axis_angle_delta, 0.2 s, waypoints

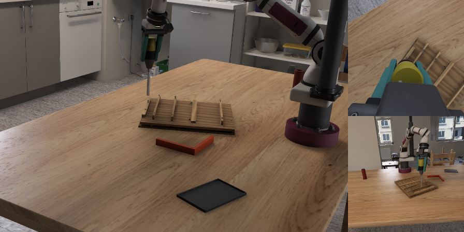R 567 114 197, 24 -16 -96, -55 -83 0, 38. Camera -309 1556 567, 44 -84 -32, -87 -49 6

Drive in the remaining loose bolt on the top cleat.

position: 0.6 -1.1 -0.2; rotation: -0.69 -0.03 -0.72 0.8; gripper: 2.8
